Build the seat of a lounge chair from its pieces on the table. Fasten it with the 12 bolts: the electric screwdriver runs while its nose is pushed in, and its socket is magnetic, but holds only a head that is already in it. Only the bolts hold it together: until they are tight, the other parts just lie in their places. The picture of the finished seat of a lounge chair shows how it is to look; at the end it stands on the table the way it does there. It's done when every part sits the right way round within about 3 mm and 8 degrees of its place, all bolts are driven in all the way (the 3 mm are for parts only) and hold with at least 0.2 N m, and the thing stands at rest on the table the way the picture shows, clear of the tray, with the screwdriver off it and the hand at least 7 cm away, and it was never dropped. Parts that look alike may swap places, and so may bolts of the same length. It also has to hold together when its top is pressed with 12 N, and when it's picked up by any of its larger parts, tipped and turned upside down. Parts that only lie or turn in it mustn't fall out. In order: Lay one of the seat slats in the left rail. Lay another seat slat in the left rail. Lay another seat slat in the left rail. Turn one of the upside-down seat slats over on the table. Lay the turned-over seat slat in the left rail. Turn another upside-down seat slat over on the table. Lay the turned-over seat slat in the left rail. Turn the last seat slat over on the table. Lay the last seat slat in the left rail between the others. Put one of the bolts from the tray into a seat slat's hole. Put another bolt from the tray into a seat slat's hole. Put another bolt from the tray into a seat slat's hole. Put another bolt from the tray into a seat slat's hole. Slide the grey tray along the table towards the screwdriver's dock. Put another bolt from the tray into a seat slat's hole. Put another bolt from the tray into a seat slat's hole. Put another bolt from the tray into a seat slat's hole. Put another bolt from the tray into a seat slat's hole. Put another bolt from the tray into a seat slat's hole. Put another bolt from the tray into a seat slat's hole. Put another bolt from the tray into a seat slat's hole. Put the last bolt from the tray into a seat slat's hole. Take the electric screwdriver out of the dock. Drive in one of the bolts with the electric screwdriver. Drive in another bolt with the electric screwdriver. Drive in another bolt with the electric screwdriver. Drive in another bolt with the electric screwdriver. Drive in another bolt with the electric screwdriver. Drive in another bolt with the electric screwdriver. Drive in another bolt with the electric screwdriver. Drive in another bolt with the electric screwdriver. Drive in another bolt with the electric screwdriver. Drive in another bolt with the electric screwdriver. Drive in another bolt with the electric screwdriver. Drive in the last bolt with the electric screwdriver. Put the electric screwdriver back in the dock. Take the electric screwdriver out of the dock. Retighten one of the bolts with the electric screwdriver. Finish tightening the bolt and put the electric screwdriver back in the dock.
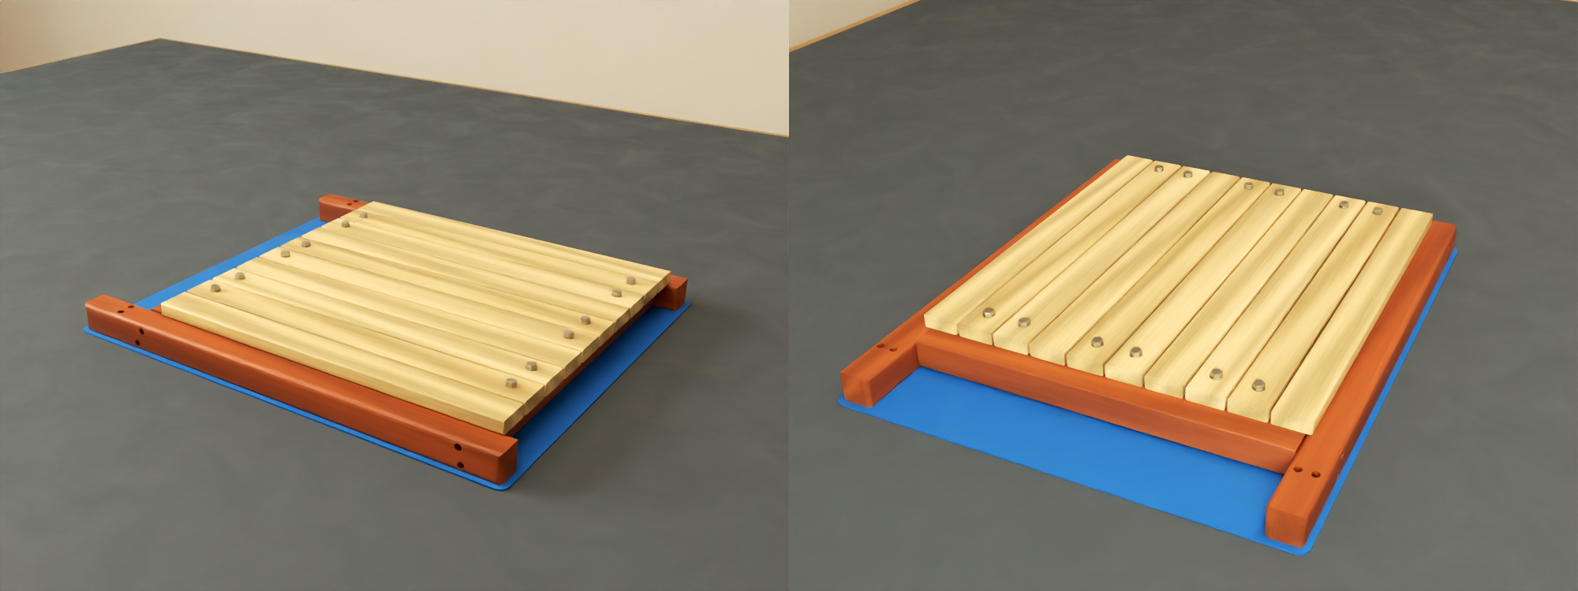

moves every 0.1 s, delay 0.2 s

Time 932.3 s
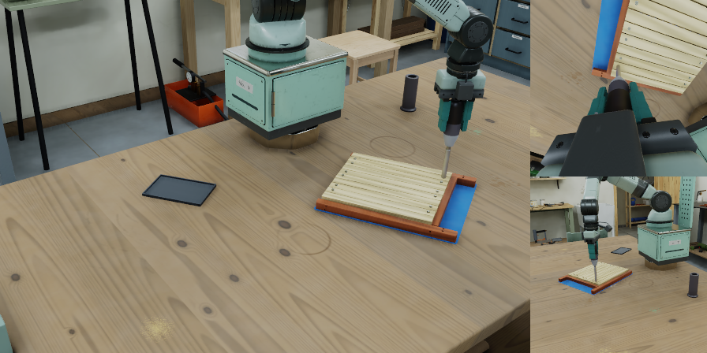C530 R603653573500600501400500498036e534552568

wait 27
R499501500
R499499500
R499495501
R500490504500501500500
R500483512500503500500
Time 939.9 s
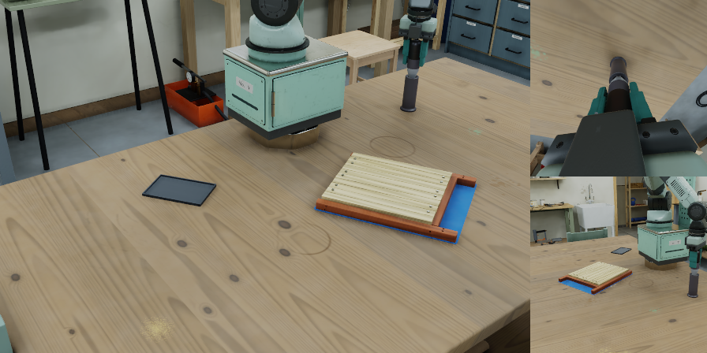C530 R606657689501600501409500542036e579542635

hold
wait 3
R499501500500500500522
hold
hold
R500501500
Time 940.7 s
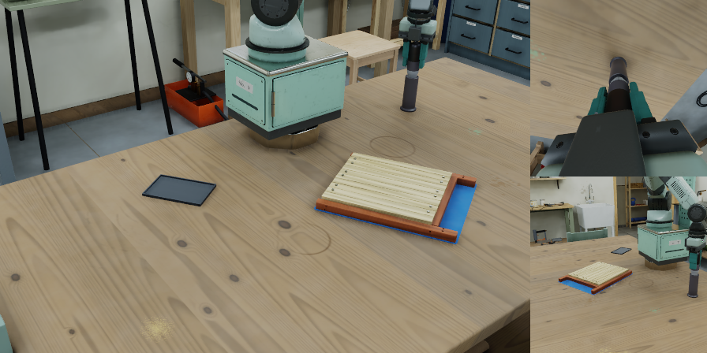C530 R606658689501600501409501542037e580542635

hold
R500496500
R500491500
R501481500
R501471500
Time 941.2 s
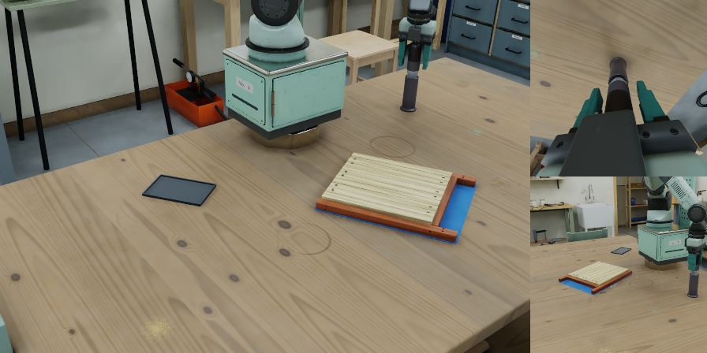C530 R606657689501600501409500542058e579542635

R500464500
R500461500
R500461500
R500463500
R499471500
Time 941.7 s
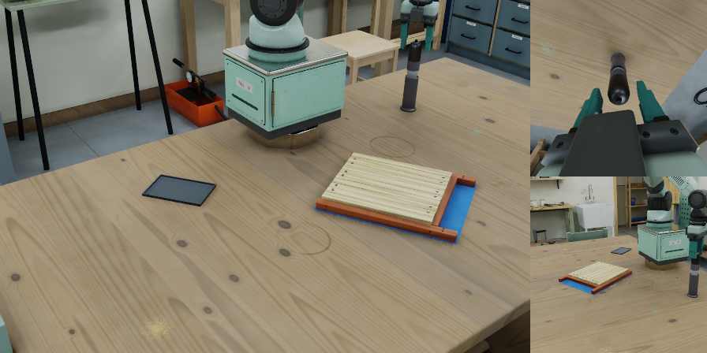C530 R606641689501600502409500542058e571533631

R500480500
R500489500
hold
hold
hold
